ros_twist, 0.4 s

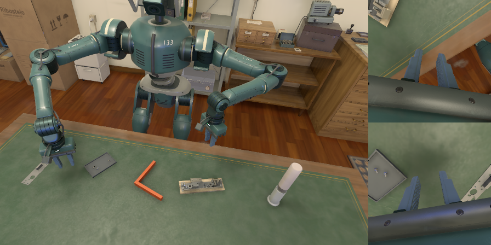R 555 -260 57, 1 0 -100, 50 -87 0, 34. L 370 300 132, -1 0 -100, -77 -64 0, 25. Base. Camera 997 259 796, -73 -9 -68, -17 98 6

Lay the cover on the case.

right_twist: {linear: {x: 0.012, y: -0.184, z: -0.018}, angular: {x: 0.00, y: 0.00, z: 1.25}}
right_gripper: {position: 0.034}
left_twist: {linear: {x: 0.000, y: 0.000, z: 0.000}, angular: {x: 0.00, y: 0.00, z: 0.00}}
left_gripper: {position: 0.025}
cmd_vel: {linear: {x: 0.000, y: 0.000}, angular: {z: 0.000}}
